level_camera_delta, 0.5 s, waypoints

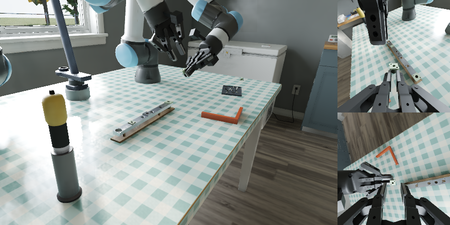R 27 103 762, 49 87 11, -69 46 -56, 31. L 80 174 804, -62 59 -52, -51 21 84, 9. Camera 342, 1 39 92, 100 -3 0

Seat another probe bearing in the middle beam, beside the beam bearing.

R500500500 L486473492499498501497
